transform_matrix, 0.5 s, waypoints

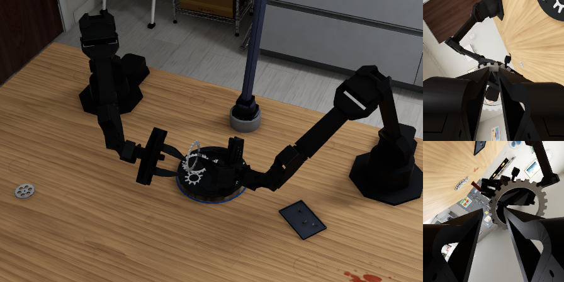R 414 -9 176, 1 100 -3, -72 3 69, 30. L 365 22 186, -16 -98 -9, 49 0 -87, 11. Camera 1323 502 1231, -66 -31 -68, -41 91 -1
right matrix: -0.692 -0.722 0.011 0.414 -0.015 0.030 0.999 -0.009 -0.722 0.691 -0.031 0.176; gripper: 0.030
left matrix: -0.854 0.495 -0.160 0.365 0.186 0.002 -0.983 0.022 -0.486 -0.869 -0.094 0.186; gripper: 0.011

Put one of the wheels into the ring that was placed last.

right matrix: -0.689 -0.725 0.003 0.414 -0.022 0.025 0.999 -0.067 -0.724 0.689 -0.033 0.180; gripper: 0.043
left matrix: -0.762 0.518 -0.388 0.318 0.470 0.032 -0.882 0.024 -0.445 -0.855 -0.268 0.181; gripper: 0.007
